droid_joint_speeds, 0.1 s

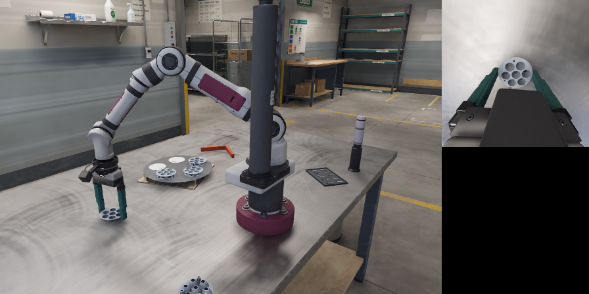R joints -39 50 89 -12 47 102, 352 288 21, 0 0 -100, -97 -26 0, 74. Camera -425 704 510, 61 -72 -33, -77 -64 -1

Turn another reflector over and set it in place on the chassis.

[0.05, -0.19, 0.06, -0.04, 0.15, -0.26, 0.15]
